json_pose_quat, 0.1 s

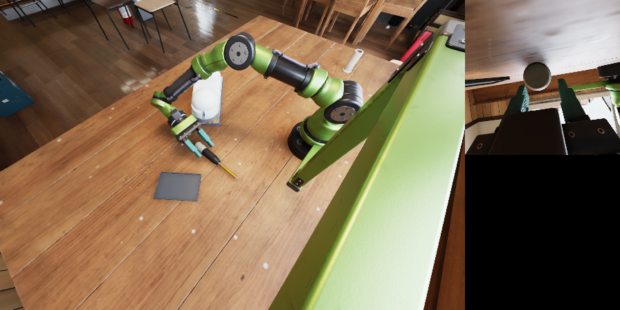R 284 297 40, -88 4 -47, -4 -100 0, 50. Camera 21 451 527, 30 -36 -88, -77 -64 0
{"arm": {"position": [0.284, 0.297, 0.040], "rotation": [0.012, -0.857, 0.016, 0.515], "gripper": 0.050}}

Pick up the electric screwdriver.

{"arm": {"position": [0.270, 0.296, 0.028]}}
